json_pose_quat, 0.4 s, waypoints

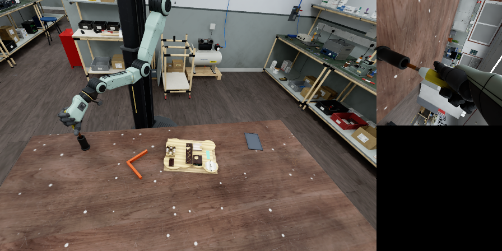R -145 -765 968, -76 -52 -39, 59 -80 -10, 0, tips 81 114 95, 28 41 84, 7 38 70, -16 38 59. Base. Camera 598 -1206 1592, -15 72 -68, 96 28 9
{"arm": {"position": [-0.145, -0.765, 0.968], "rotation": [0.136, 0.782, 0.287, -0.537], "gripper": 0.000, "thumb": [0.081, 0.114, 0.095], "index": [0.028, 0.041, 0.084], "middle": [0.007, 0.038, 0.070], "ring": [-0.016, 0.038, 0.059]}, "base": [0.000, 0.000, 0.000]}

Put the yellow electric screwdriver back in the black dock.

{"arm": {"position": [-0.145, -0.765, 0.920], "rotation": [0.134, 0.783, 0.290, -0.534], "thumb": [0.079, 0.114, 0.096], "index": [0.028, 0.041, 0.082], "middle": [0.006, 0.042, 0.068], "ring": [-0.016, 0.042, 0.058]}, "base": [0.000, 0.000, -0.001]}
